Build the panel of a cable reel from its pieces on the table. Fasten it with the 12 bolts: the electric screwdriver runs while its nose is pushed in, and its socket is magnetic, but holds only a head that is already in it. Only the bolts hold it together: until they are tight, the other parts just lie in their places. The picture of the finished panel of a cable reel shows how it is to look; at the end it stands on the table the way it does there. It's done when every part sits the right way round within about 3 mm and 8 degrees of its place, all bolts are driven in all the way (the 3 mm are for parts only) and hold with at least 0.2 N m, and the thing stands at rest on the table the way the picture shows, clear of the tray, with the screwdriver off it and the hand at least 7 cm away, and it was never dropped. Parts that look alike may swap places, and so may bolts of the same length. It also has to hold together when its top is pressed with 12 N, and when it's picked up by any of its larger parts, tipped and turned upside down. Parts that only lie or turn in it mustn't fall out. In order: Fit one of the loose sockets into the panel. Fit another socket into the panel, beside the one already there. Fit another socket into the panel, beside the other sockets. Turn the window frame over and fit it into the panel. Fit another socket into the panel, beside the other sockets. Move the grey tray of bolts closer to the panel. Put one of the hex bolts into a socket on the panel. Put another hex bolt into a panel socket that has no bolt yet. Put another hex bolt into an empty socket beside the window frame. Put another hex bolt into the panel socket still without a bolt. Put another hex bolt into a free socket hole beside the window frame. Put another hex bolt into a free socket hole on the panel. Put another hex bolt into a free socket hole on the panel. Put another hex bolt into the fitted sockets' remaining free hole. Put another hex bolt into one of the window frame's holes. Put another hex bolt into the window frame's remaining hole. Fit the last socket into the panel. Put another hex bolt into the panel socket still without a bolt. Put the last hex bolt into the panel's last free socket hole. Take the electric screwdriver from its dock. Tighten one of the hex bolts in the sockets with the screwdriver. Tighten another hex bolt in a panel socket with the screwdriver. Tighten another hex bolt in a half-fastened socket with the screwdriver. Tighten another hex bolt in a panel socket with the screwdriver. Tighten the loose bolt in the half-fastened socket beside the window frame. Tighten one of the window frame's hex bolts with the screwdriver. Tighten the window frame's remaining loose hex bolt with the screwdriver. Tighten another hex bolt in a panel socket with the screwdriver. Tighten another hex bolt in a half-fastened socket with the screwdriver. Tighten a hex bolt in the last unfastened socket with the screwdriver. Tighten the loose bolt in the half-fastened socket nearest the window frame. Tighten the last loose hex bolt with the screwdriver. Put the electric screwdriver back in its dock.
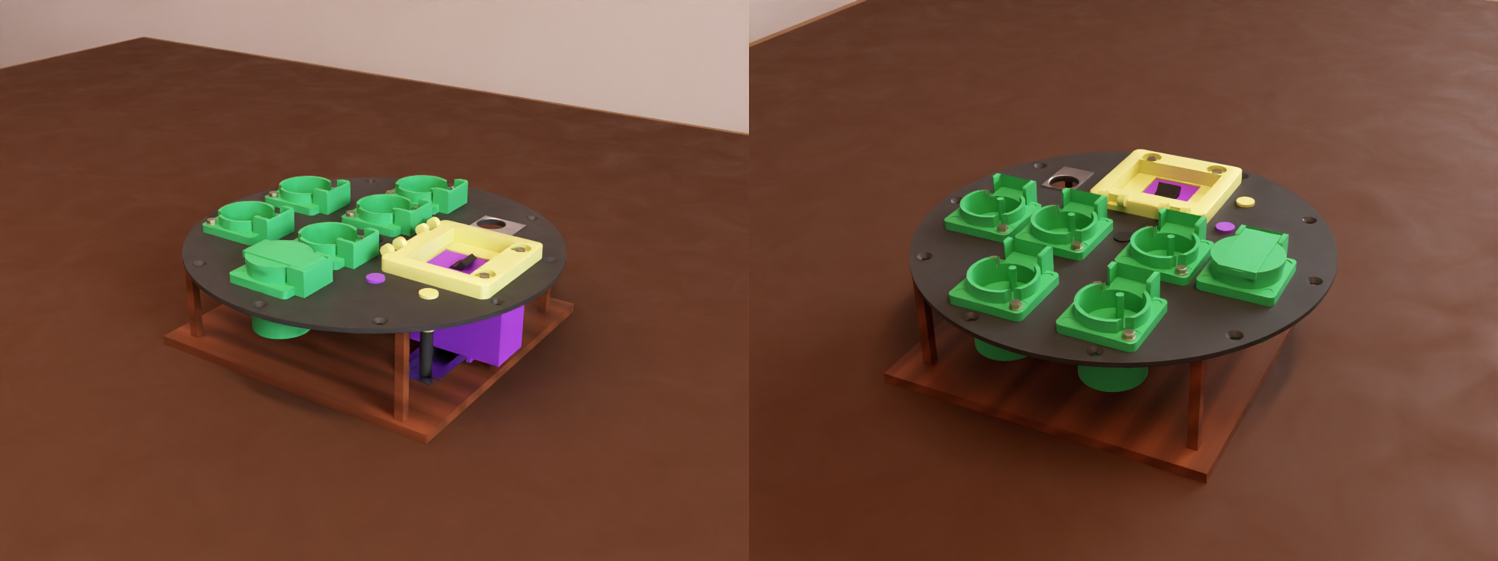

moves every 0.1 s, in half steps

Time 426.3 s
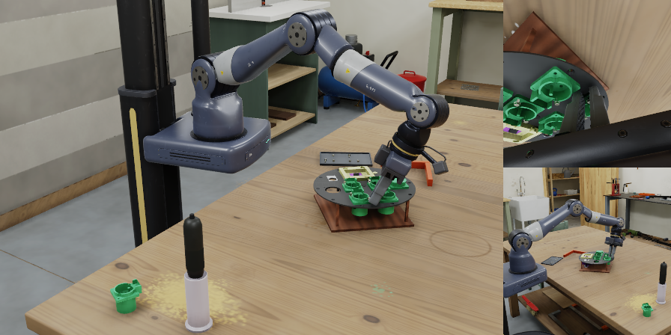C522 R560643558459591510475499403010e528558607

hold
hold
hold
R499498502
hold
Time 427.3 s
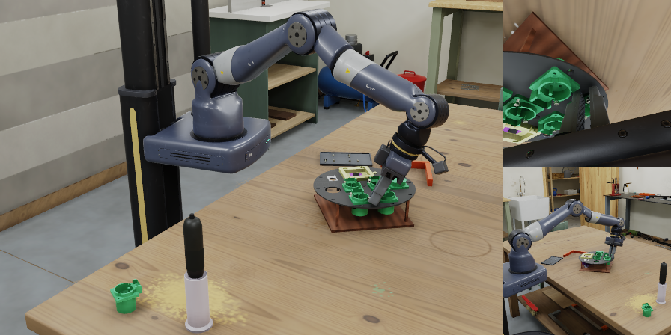C522 R560643558459591510475499403010e528557607

hold
hold
hold
hold
hold
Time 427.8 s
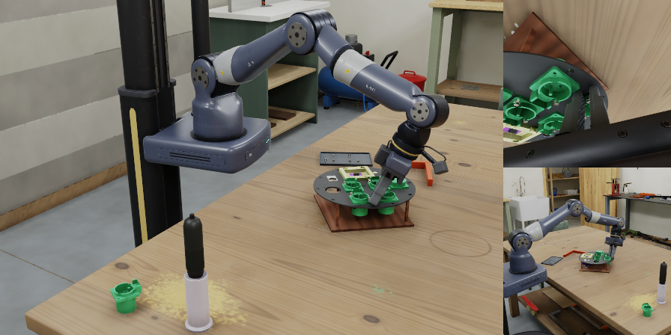C522 R560643558459591510475499403010e528557607

hold
hold
hold
hold
hold
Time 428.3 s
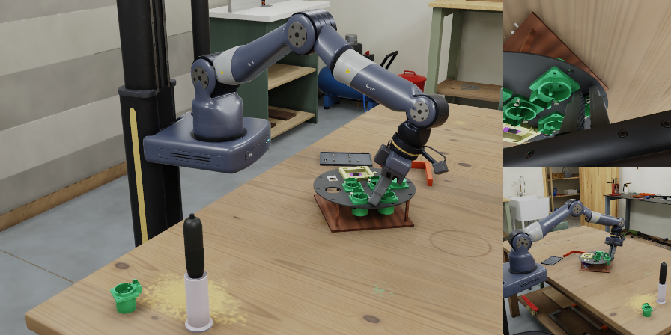C522 R560643558459591510475499403010e528557607

hold
hold
hold
hold
hold
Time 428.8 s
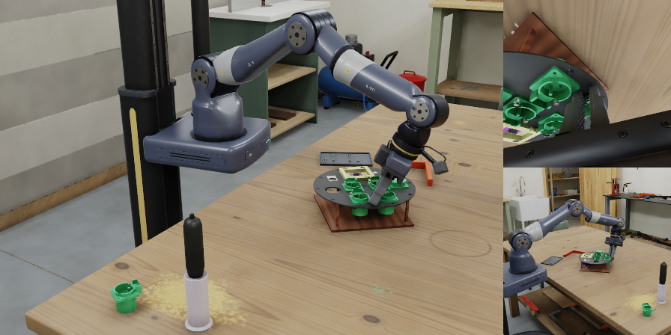C522 R560643558459591510475499403010e528557607

hold
hold
hold
hold
hold
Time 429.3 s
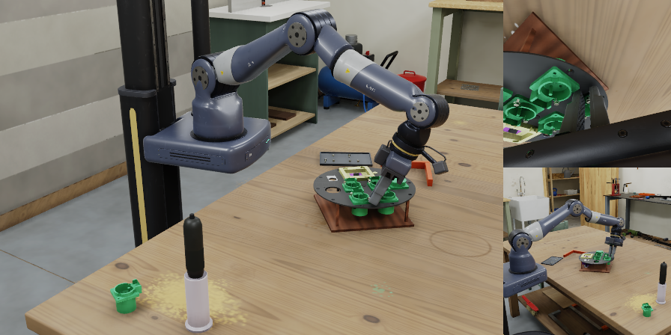C522 R560643558459591510475499403010e528557607

hold
hold
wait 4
R499494502
R499478504501498498500
R498462514505496497503
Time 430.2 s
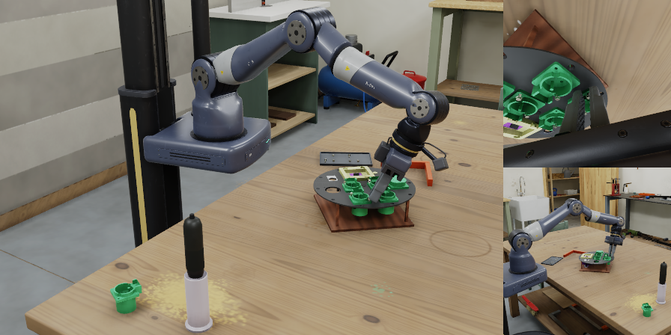C522 R560640558460591511476500403010e528556608

R499452538516488493500
R498456564527478486500
R501472582534470479500
R502486593539466475500
R503496596539464473500
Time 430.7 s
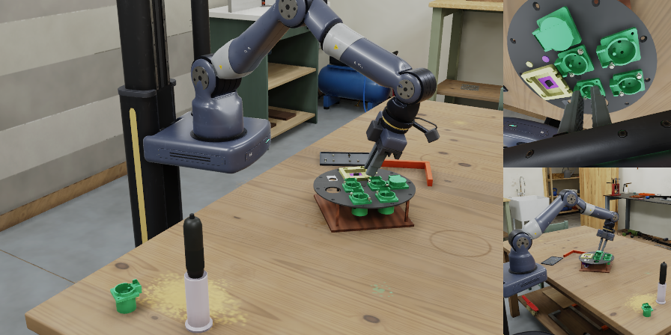C522 R561633578470591528503530405013e523543614

R501502598539464470500
R501504598537464468500
R501504598537466466500
R503504599535466464500
R503504599532466462500
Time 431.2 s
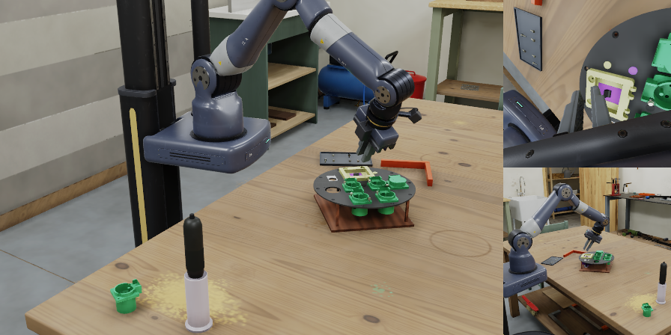C522 R562634605485585550545551427013e520534620

R503504599532468459500
R503504599530470458500
R501504601529470456500
R502504601527470455500
R501504598526472454500
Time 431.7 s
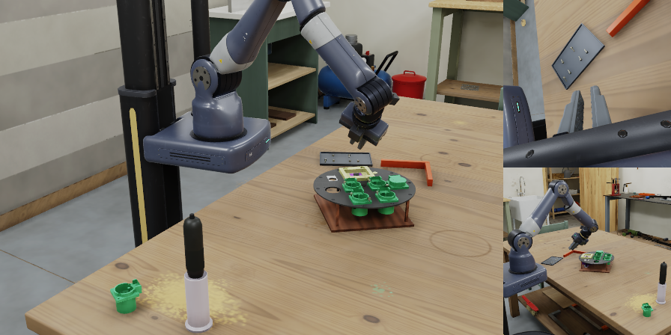C522 R563635632500572570582540459013e519529626

R503508596526474454500
R501516595524476453500
R502528593523480451500
R501542579519484459500
R500554562514488468500
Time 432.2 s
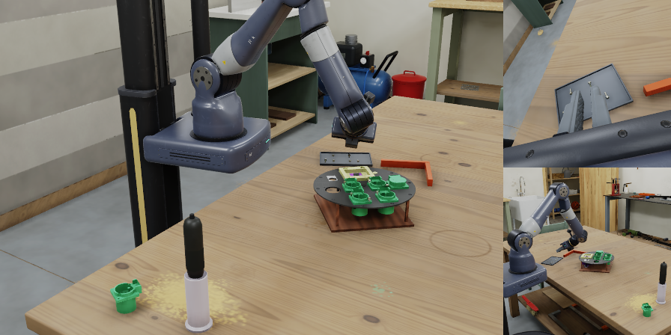C522 R563643656511554583598508481013e525533628

R501558540509492476500
R499552520505496488500
R498540509502498494500
R497528503
R497514500
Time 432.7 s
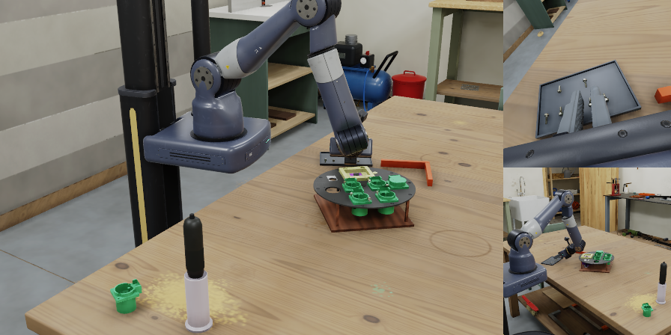C522 R564654660513550586599500485013e533544624

hold
hold
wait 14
R500502500
R500506500
R497508500
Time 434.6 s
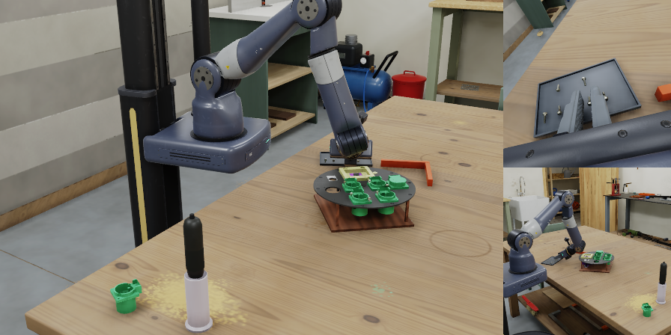C522 R564655660513550586599500485013e534545624

R497508500
R498506499
R500504500
R499502502
R497502500
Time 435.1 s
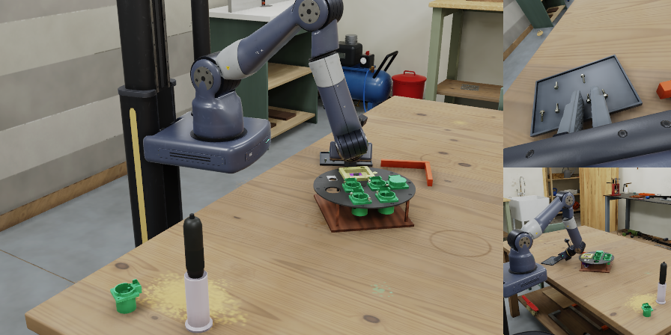C522 R564657660513550586599500485013e534547624

hold
hold
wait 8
R500500500500500500495
hold
R499498502500500500497
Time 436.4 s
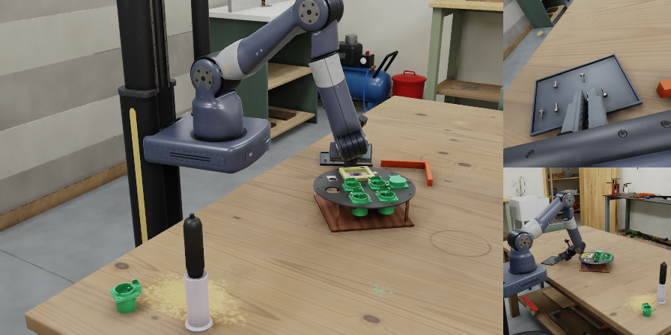C522 R564657660513550586599500485007e534547623

hold
hold
R498500499498500499497
hold
R500498500500500500500
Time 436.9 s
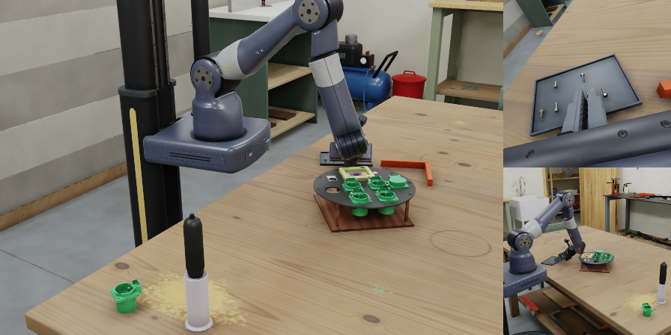C522 R564657660514550585599500484006e534547624

hold
hold
R497500500
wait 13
R498494499
R498476499
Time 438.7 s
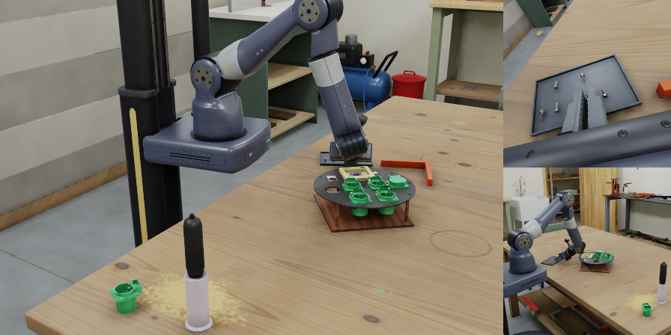C522 R564656660513550585599500484006e534547624

R499456492499502504500
R502442470493506515500
R504438449488510527500
R508446428485516537500
R512460414480520543500
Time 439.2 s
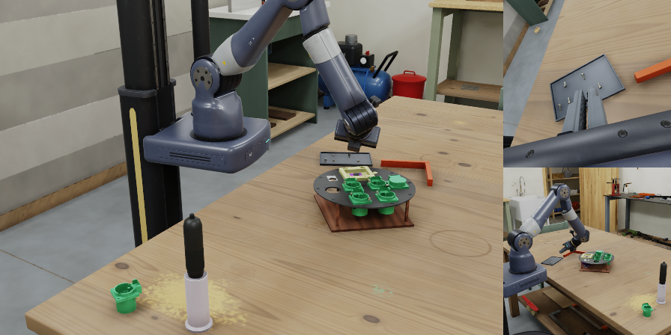C522 R565642647509561579594520474006e525535626

R512472405476524547500
R510484404476526547500
R510488401475528545500
R510490401474530543500
R510490401470532542500
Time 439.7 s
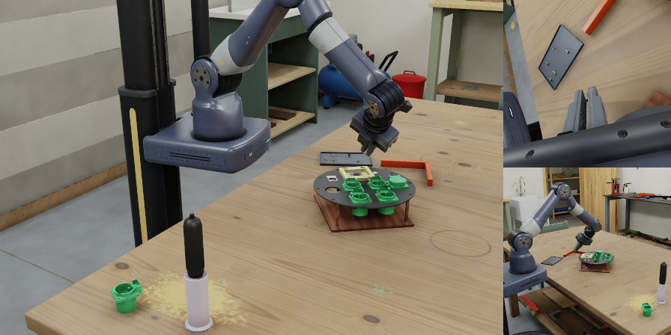C522 R568638620496579561569546444006e522533624

R510490401468532541500
R510490401468534538500
R510490401468536535500
R511488400466536534500
R511488400464536533500
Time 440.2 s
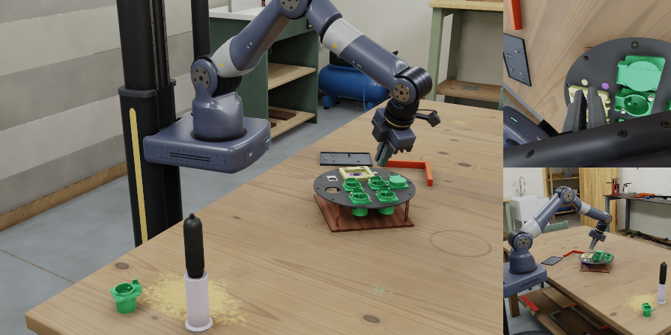C522 R572634593483591538528541413006e524539619

R511490400464538530500
R511492400462538526500
R510496401461538525500
R508500410464534522500
R506508424467530517500
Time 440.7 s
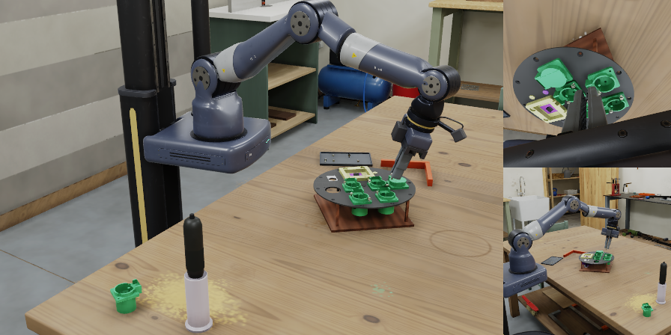C522 R574633567470594514489511401006e530552613

R506516443474524512500
R504522464484514507500
R501522483492506504500
R500512494
hold
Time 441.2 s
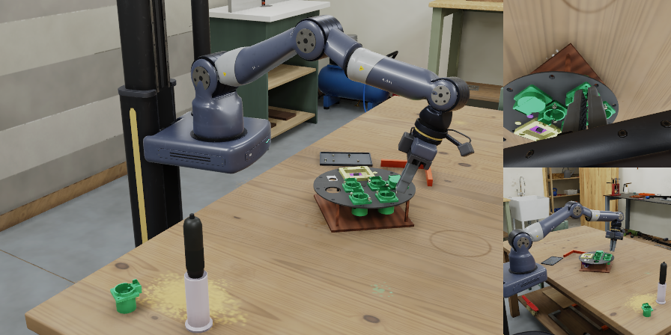C522 R575637559466594507479500402006e533561610

hold
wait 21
R499502502
R499508502
R499510502
R499510502
